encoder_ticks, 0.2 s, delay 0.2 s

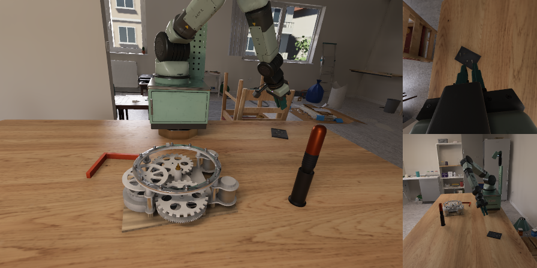R joints -28 51 47 122 24 -3 -72, 103 457 933, -29 56 -78, 95 27 -15, 14. Camera 930 -52 1158, -90 16 -40, 15 99 6
1732,2628,2585,3437,2321,2012,1231,14

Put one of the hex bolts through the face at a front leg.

1657,2815,2569,3362,2251,1881,1116,14
